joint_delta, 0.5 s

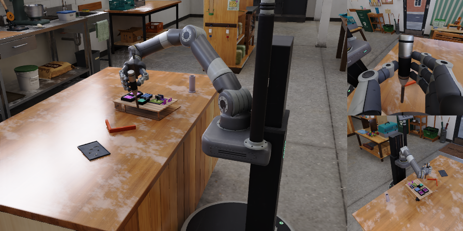R joints 41 49 26 68 -26 148 -94, 575 -60 226, -35 88 -33, 94 35 -5, 28, tips 0 -28 176, 30 24 177, 0 23 178, -30 23 178. Torso joints 587. Base. Camera -206 1396 751, 34 -86 -39, -93 -36 -2

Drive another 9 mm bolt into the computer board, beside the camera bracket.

R396504558491356511475485t500527489i500487496m500487496r500485494 B500500500
